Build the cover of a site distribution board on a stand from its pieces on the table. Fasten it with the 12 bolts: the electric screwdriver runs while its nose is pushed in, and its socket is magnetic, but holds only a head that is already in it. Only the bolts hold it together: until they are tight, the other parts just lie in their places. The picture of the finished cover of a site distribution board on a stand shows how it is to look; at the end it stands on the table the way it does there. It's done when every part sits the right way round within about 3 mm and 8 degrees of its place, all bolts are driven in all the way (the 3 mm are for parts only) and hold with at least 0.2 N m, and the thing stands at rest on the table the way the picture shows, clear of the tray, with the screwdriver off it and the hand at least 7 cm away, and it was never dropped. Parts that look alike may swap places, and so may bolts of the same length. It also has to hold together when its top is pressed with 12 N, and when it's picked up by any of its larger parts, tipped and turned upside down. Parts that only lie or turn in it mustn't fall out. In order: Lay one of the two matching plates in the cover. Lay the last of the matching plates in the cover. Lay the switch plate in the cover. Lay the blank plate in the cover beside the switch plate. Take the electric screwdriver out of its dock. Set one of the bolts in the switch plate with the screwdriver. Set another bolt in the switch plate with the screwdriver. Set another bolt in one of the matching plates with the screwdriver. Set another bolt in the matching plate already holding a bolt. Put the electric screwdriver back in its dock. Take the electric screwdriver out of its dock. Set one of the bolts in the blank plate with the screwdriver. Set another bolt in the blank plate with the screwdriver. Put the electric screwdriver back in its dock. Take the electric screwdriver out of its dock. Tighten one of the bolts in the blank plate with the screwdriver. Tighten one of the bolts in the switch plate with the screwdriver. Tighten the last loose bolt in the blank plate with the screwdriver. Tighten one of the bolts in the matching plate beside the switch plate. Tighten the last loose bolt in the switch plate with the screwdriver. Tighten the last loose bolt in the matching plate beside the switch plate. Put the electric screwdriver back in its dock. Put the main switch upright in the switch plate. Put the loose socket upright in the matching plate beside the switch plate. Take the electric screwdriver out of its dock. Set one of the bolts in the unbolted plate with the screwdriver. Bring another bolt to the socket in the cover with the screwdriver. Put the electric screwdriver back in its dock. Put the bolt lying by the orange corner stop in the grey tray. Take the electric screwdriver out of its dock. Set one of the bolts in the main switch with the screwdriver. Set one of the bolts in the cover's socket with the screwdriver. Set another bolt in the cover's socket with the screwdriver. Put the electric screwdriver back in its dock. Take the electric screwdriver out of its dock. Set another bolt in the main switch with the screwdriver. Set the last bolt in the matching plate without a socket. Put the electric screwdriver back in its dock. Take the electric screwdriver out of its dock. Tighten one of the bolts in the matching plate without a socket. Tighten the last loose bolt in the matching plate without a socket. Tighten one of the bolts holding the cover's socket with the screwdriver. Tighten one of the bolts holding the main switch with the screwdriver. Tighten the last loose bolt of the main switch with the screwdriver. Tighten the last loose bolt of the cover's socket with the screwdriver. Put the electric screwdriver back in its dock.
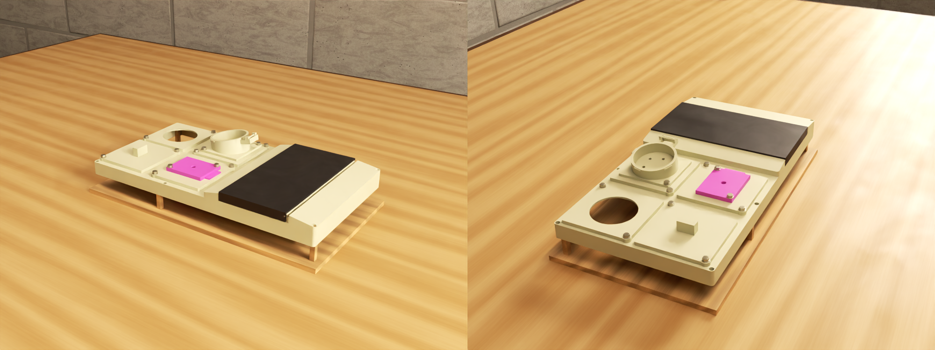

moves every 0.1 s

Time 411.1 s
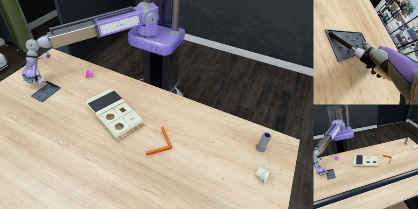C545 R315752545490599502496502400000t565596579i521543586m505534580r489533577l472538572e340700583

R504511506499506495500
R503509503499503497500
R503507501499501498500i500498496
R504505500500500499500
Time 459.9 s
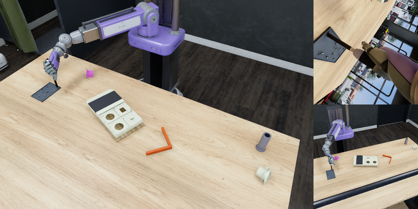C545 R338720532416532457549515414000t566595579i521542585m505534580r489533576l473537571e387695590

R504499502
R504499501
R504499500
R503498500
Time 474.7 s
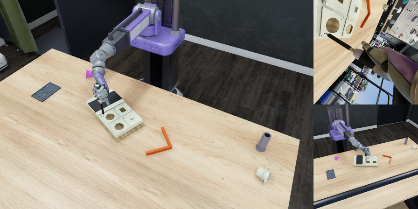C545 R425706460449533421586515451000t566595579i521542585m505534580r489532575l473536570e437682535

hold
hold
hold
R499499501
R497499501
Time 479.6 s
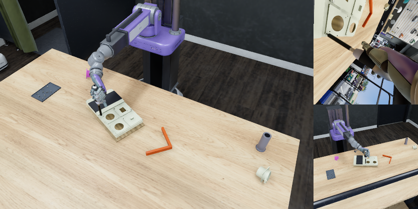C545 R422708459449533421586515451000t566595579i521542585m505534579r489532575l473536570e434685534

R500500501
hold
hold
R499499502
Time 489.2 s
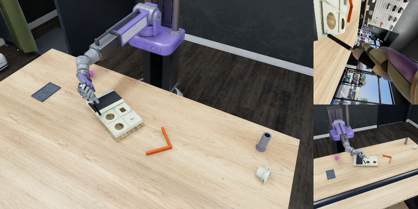C545 R409710463462539416585478452000t566595579i521542585m505534579r489532575l473536570e417693540

R504485500503500507500
R508484499504500510500
R512484499505500513500
R513486499506500515500
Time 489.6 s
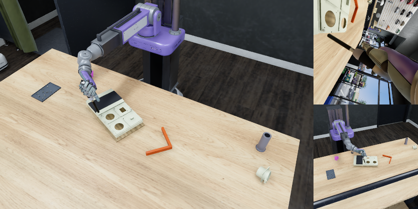C545 R412704462457537418587493451000t566595579i521542585m505534579r489532575l473536570e422685538

R507486501506501514500
R499488504505502512500
R486492508504503509500
R475495512503503506500
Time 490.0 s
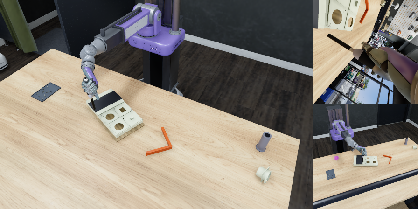C545 R412700464448535422585513449000t566595579i521542585m505534579r489532575l473536570e425678538

R463497517502504503500
R456499522501505501500
R454500525500506500500
R454501527500506500500
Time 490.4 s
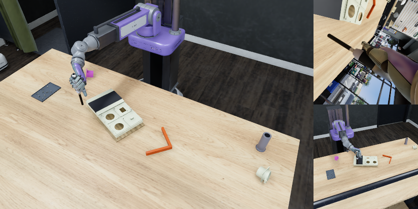C545 R394700472442534426581516444000t566595579i521542585m505534579r489532575l473536570e414678544

R454501527501506500500
R455501528501506500500
R455502530501506500500
R457503531500506500500
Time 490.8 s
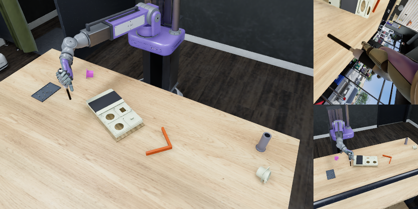C545 R374702484436534431577516438000t566595579i521542585m505533579r489532575l473535570e401678554

R457504533500506500500
R457506534500506500500
R459508534501506500500
R461509535501506500500
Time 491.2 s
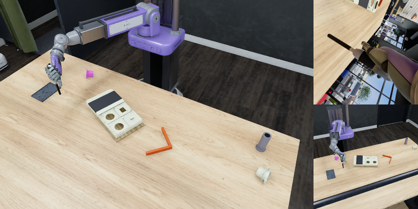C545 R356705498431534436571516432000t566595579i521542585m505533579r489532575l473535570e389681564

R462511536500506500500
R463513536500506500500
R467515532500505500500
R473516527500504500500
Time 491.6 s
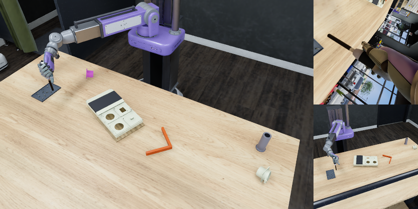C545 R340711512426533441566515426000t566595579i521542585m505533579r489532575l473535570e379686576

R479515520
R486512513
R492508508
R497505504
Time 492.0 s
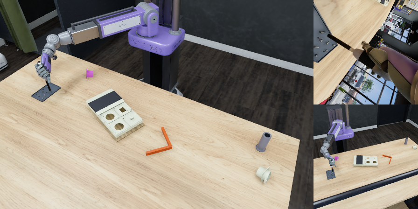C545 R333716519425533442565515425000t566595579i521542585m505533579r489532575l473535570e374691580

R500502502
R501500501
hold
hold
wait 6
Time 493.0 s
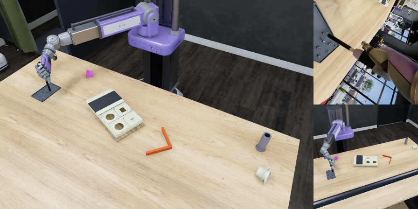C545 R333717519425533443564515425000t566595579i521542585m505533579r489532575l473535570e374692581

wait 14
R498499501
R495499501
R491500500
R489501499
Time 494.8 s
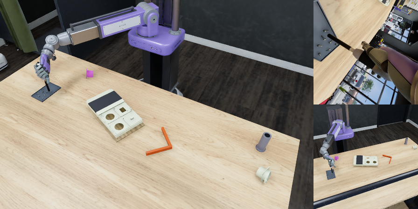C545 R331718519425533443564515425000t566595579i521542585m505533579r489532575l473535570e371692580

R489501499
R492500500
R497501501
R500502501
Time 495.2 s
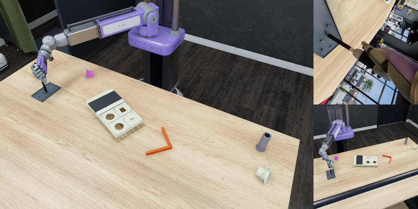C545 R327719518425533442564515425000t566595579i521542585m505533579r489532575l473535570e368693580

R501501500
R501500500
R501500500
hold
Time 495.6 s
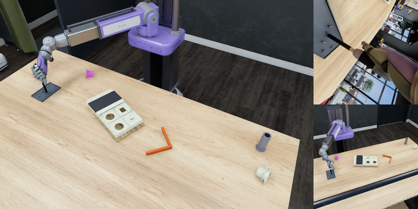C545 R327720518425533443564515425000t566595579i521542585m505533579r489532575l473535570e368694580

hold
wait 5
R500499502
hold
hold
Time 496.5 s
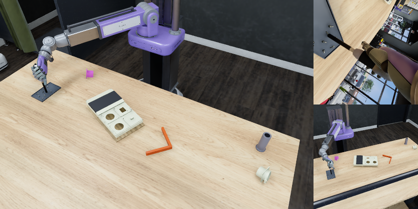C545 R327720518425533443564515425000t566595579i521542585m505533579r489532575l473535569e368694580

hold
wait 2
R501499502500502500500
R500499505500509500500
R500500509501515500500
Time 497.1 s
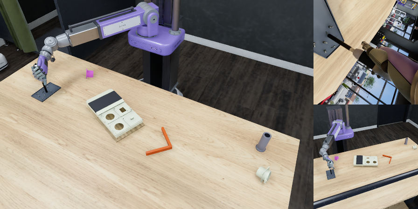C545 R327720520421533449558515420000t566595579i521542585m505533579r489532575l473535569e370694580

R502500512501517500500
R503500513500517500500
R503500512500517500500r500500495
R504500511500518500500
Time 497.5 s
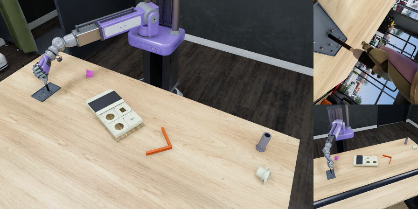C545 R327720525411534470537516408000t566595579i521542585m505533579r489532574l473535569e380694579

R504500511500518500500
R505500511500518500500
R505500512500518500500
R506500511500518500500
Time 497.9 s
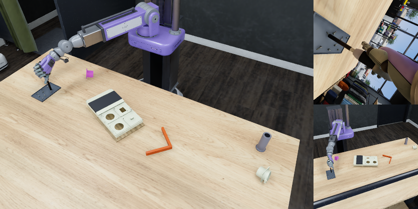C545 R328720531406535494512516402000t565595579i521542585m505533579r489532574l473535569e390694576

R506500511501518501500
R506500512501518501500
R506500512500518500500
R506500513500518500500
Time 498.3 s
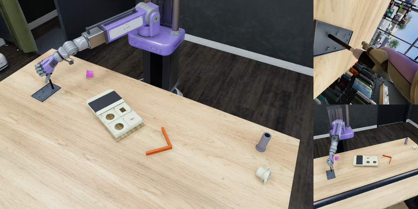C545 R331720537408535519486516402000t565595579i521542585m505533579r489532574l473535569e397694572

R506500513501518501500
R506500513501518501500
R507500512500519501500
R508500512500519501500
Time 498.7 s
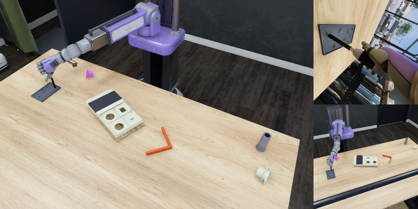C545 R334720542416534542461516409000t565595579i521542585m505533579r489532574l473535569e402694566

R508500512501518501500
R508500511501516500500
R507500507501509500500
R506499504
